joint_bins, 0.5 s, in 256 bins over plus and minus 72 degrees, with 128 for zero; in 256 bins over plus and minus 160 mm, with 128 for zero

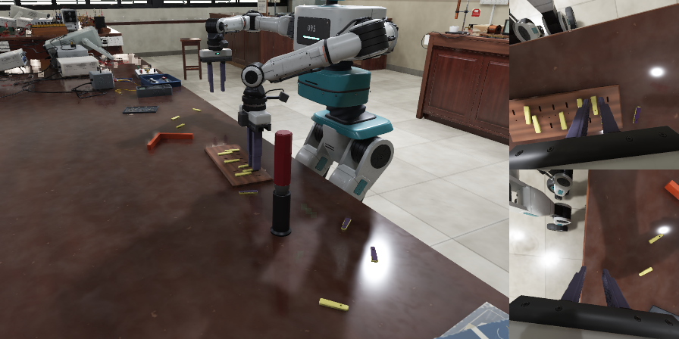R joints 99 81 -98 118 -88 89 -50, 370 -377 115, 0 1 -100, 100 -6 0, 39. L joints 98 45 -115 89 -84 71 37, 508 274 35, 1 0 -100, 8 100 0, 23. Torso joints 303. Base. Camera 977 1234 489, -40 -82 -40, -90 44 0

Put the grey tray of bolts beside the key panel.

121 122 130 88 136 112 146 119 143 152 127 156 127 138 131 53 129 128 128 128
